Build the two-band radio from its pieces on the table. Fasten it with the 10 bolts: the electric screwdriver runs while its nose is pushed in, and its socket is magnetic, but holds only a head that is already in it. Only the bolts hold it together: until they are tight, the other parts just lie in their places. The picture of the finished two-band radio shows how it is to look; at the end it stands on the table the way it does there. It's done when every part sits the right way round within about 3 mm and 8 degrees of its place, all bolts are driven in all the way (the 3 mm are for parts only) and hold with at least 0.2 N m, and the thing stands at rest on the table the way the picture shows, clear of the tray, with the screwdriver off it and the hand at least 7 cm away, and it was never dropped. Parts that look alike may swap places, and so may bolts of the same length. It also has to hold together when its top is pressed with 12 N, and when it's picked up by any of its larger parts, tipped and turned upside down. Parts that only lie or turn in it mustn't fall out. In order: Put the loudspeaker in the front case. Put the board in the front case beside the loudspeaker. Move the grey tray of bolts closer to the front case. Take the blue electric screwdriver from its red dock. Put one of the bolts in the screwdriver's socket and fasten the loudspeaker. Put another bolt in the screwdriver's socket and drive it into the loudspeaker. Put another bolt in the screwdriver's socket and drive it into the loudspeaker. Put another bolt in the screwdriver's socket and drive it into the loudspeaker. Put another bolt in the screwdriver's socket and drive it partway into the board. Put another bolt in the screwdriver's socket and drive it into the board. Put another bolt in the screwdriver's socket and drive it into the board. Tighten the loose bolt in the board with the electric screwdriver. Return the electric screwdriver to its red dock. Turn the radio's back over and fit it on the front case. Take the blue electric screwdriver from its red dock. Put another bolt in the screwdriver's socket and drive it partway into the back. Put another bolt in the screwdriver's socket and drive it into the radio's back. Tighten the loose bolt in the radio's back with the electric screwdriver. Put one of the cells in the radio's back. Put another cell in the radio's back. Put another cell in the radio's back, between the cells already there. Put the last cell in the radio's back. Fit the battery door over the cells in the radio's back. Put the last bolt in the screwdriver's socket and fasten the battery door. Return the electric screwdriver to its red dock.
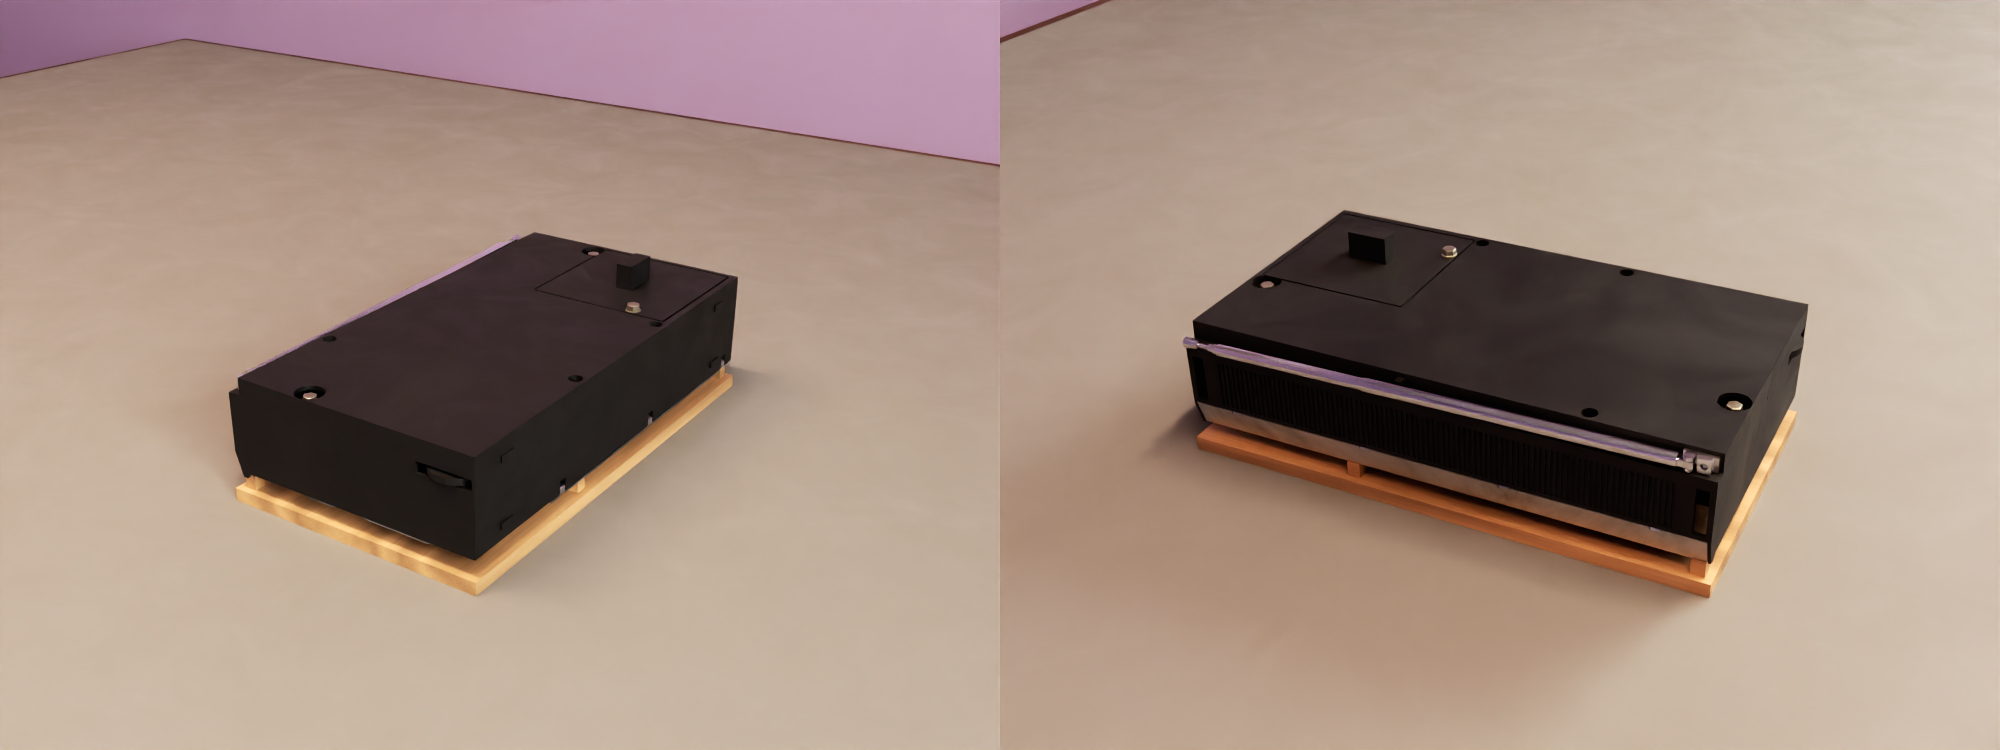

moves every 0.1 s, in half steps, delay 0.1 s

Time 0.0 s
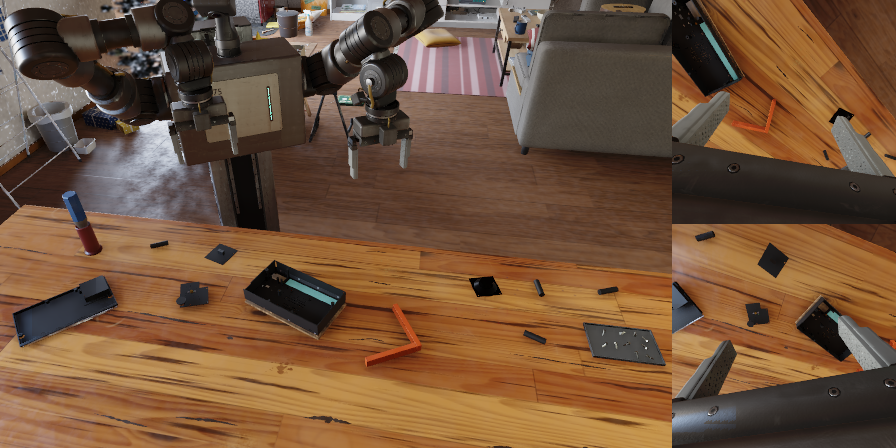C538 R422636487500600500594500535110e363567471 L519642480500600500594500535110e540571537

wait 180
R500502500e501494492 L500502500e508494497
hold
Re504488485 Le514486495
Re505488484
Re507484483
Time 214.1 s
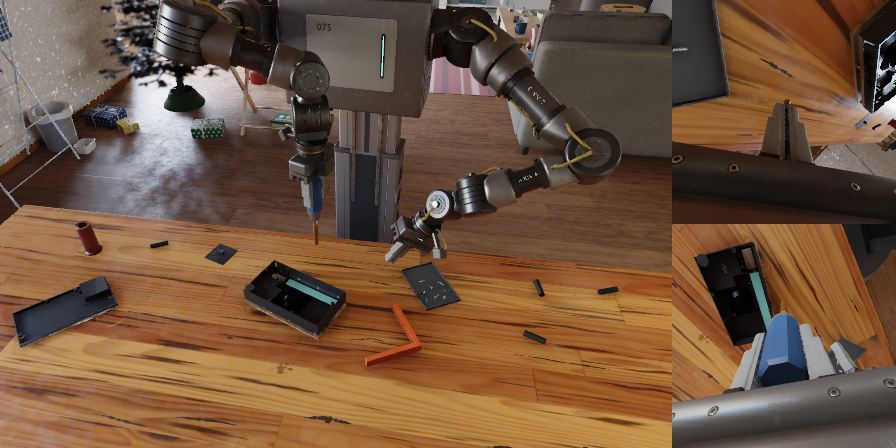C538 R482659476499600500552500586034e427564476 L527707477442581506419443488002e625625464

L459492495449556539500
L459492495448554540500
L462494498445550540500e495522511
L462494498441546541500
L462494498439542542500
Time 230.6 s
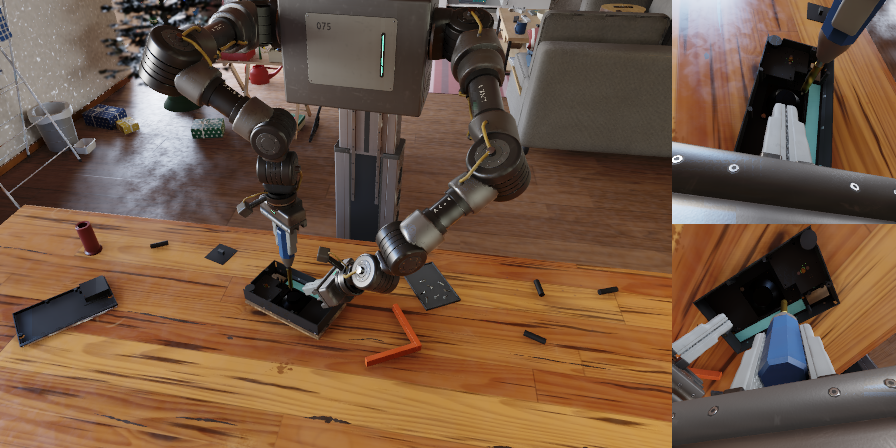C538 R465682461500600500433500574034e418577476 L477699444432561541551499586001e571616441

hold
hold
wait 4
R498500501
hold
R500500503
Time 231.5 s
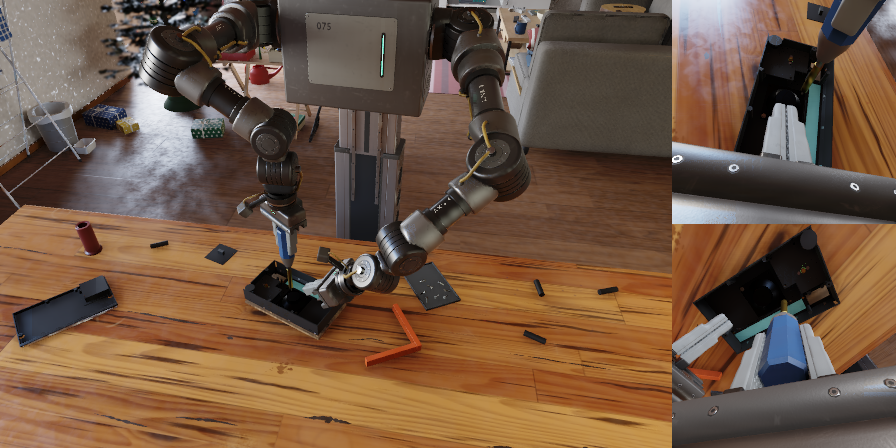C538 R465682461500600500433500574034e418577476 L477699444432561541551499586001e571616441

hold
R500500503501500502500
hold
R498500501
R498500501
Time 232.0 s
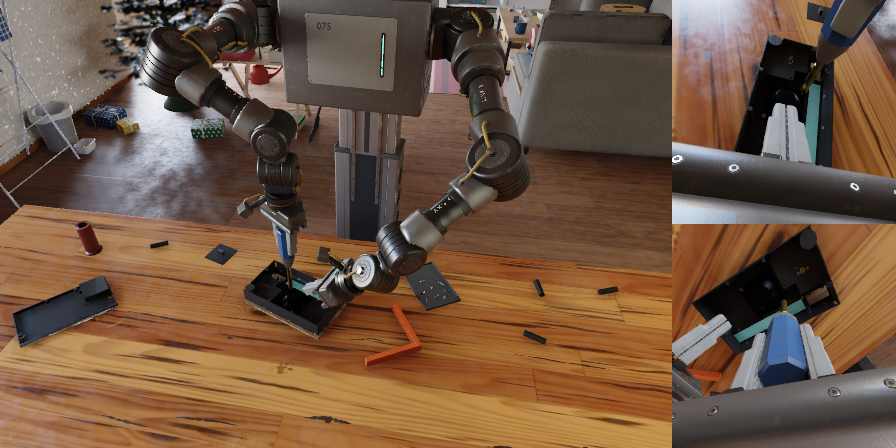C538 R465683461500600500433500574034e418578476 L477699444432561541551499586001e571617441

hold
R500502503
R501506502
R501510502
R498512501
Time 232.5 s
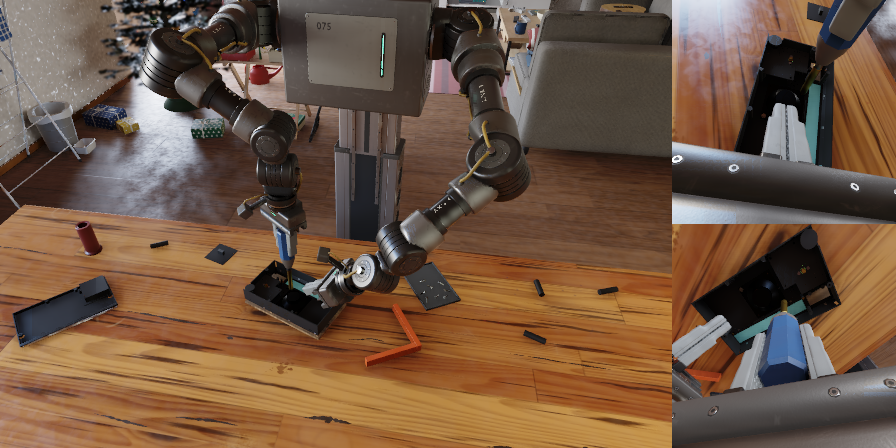C538 R465684461500600500433501574034e418578476 L477699444432561541551500586001e571616441

R498512501
R498510501
hold
hold
hold
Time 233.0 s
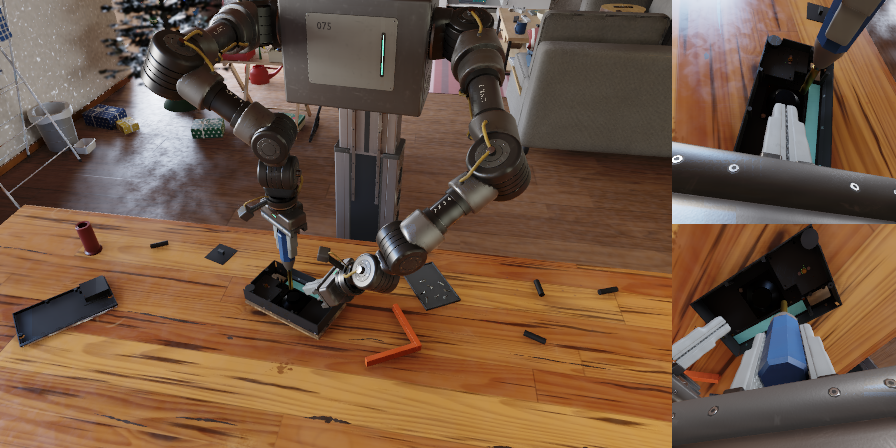C538 R465685461500600500433500574034e418579476 L477699444432561541551500586001e571617441

hold
R500508503
hold
R498508501
R498508501
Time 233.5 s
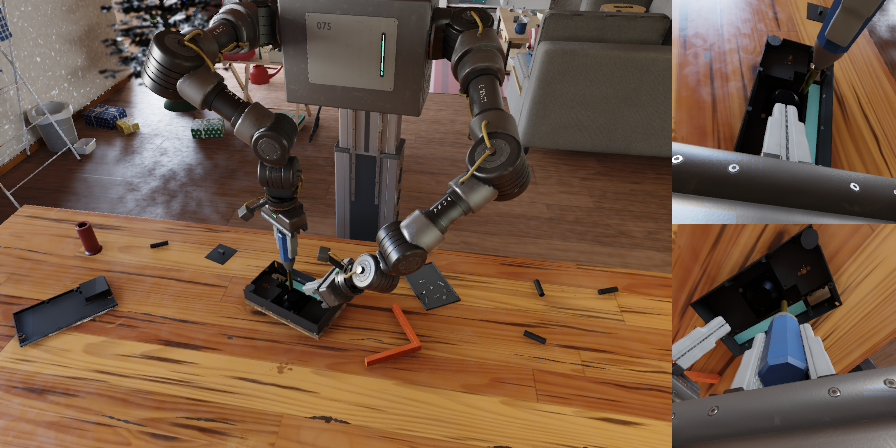C538 R465685461500600500433500574034e418579476 L477699444432561541551500586001e571617441

hold
hold
R498508501
hold
hold
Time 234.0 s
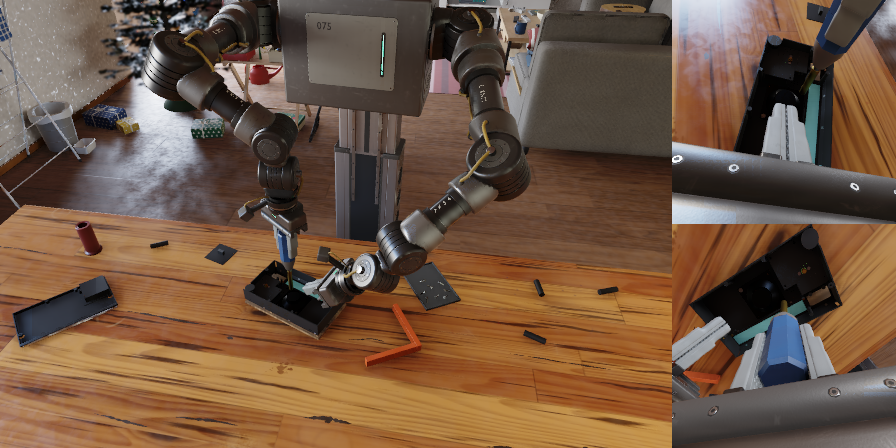C538 R465685461500600500433500574034e418580476 L477699444432561541551500586001e571617441

hold
R500508500
hold
R498508501
hold
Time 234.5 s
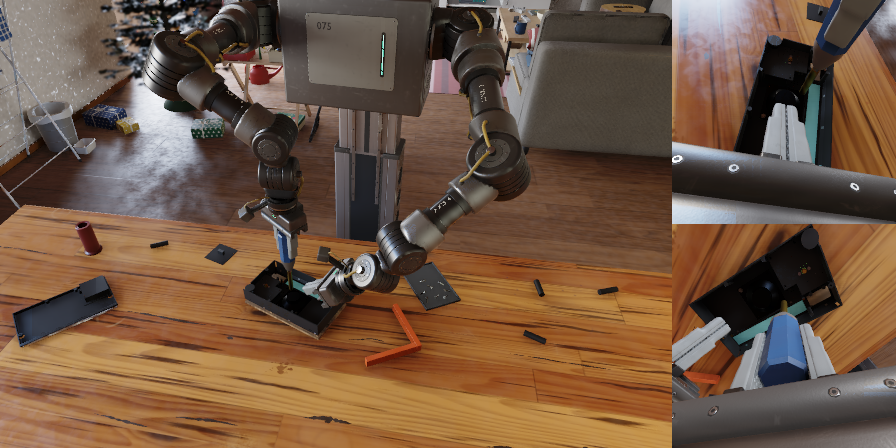C538 R465685461500600500433500574034e419580476 L477699444432561541551500586001e571617441

hold
hold
hold
R498508501
L498502501
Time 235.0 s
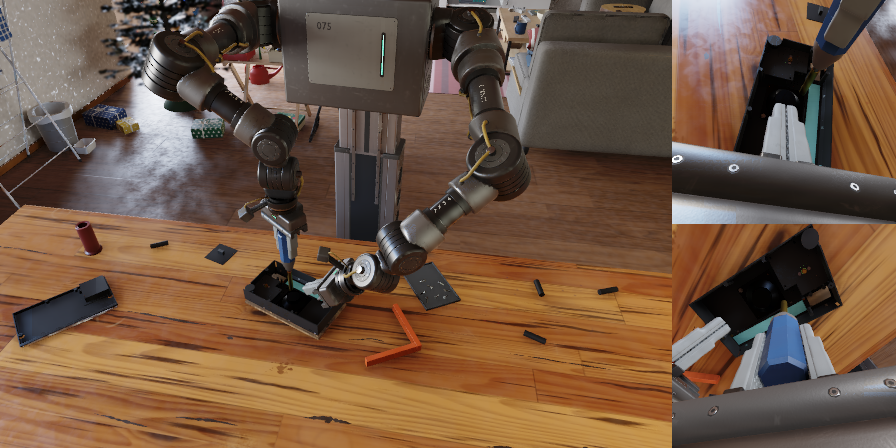C538 R465685461500600500433500574034e418580476 L477699444432561541551500586001e571617441

L492508506
L482518513500502500500
R498508501 L471528518
L465532520
R498508501 L462532520
